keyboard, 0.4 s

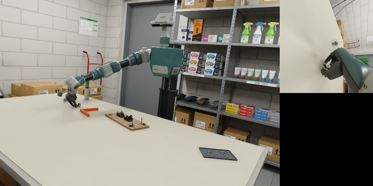R -442 403 1508, 31 89 34, -73 0 68, 11, tips 15 28 124, 15 65 125, 6 43 75, -10 40 66, -21 39 59. Base. Camera 420, 2 18 98, 100 -9 0

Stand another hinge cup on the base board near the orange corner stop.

> d1 f1 w1 x3 thumb 0 4 0 index 0 -4 0
